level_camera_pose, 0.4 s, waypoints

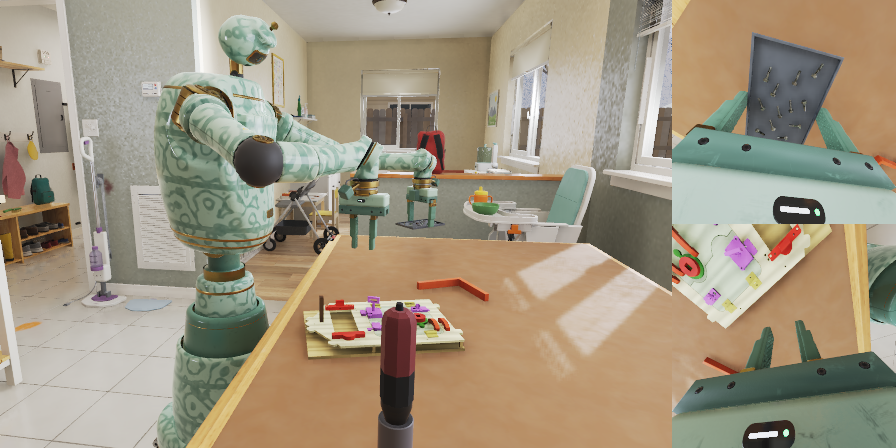R 66 258 1017, 0 100 -1, -94 0 33, 32. L 302 305 1532, 0 100 0, 52 0 -86, 96. Base. Camera 410, 0 20 98, 100 0 0
R516564504500600499406500533032 L575576633500600500552500414096 B500500500

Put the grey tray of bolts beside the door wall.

L575575633501600500552499414087
